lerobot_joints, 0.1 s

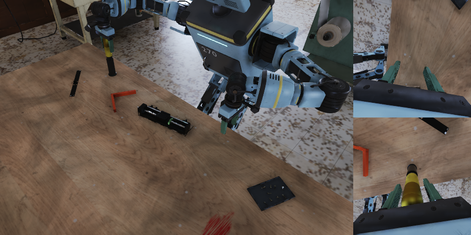R joints 144 89 -105 107 -87 98 19, 408 -516 170, 0 0 -100, 0 -100 0, 57. L joints 122 67 -91 130 90 -90 -28, 398 289 121, 0 1 -100, 100 0 0, 61. Torso joints 357. Base. Camera 1092 660 879, -53 -50 -68, -70 72 1
{"right_j1.pos": 144.1, "right_j2.pos": 88.6, "right_j3.pos": -105.4, "right_j4.pos": 106.9, "right_j5.pos": -87.0, "right_j6.pos": 97.9, "right_j7.pos": 18.6, "right_grip.pos": 52, "left_j1.pos": 121.9, "left_j2.pos": 67.2, "left_j3.pos": -91.3, "left_j4.pos": 129.7, "left_j5.pos": 90.2, "left_j6.pos": -89.7, "left_j7.pos": -27.6, "left_grip.pos": 56, "t1.pos": 357.4, "forward.pos": 0.0, "left.pos": 0.0, "turn_left.pos": 0.0}

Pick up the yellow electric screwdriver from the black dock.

{"right_j1.pos": 144.1, "right_j2.pos": 88.7, "right_j3.pos": -105.4, "right_j4.pos": 107.0, "right_j5.pos": -87.1, "right_j6.pos": 97.7, "right_j7.pos": 18.6, "right_grip.pos": 52, "left_j1.pos": 121.9, "left_j2.pos": 67.2, "left_j3.pos": -91.3, "left_j4.pos": 129.7, "left_j5.pos": 90.2, "left_j6.pos": -89.7, "left_j7.pos": -27.6, "left_grip.pos": 56, "t1.pos": 357.4, "forward.pos": 0.0, "left.pos": 0.0, "turn_left.pos": 0.0}
